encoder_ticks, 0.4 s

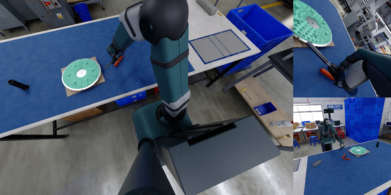R joints -20 18 119 -1 -17, 571 195 138, 19 -12 -97, 83 56 9, 24, tips 15 28 124, 21 67 125, 5 67 125. Torso joints 531. Base. Camera -7 155 697, 34 -12 -93, -33 -95 0
1815,2253,3398,2041,1854,24,15,28,124,21,67,125,5,67,125,531,0,0,2048

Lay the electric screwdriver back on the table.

1891,2223,3470,2067,1945,9,18,52,116,20,51,120,5,59,121,531,0,0,2048
